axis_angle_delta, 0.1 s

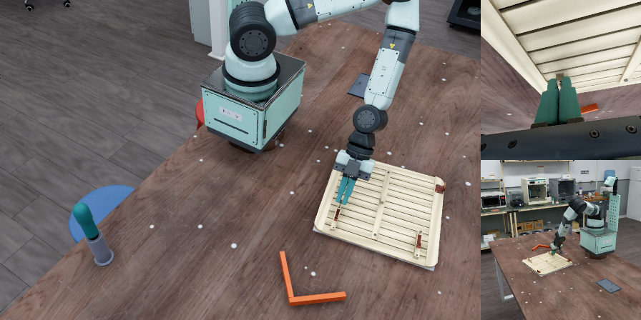R 360 -138 49, 5 -55 -84, 99 11 -1, 6. Camera 485 -837 903, -37 57 -73, 84 54 0

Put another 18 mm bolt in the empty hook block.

position: 0.0 0.0 -0.5; rotation: 0.29 -0.95 -0.07 0.1; gripper: 0.4
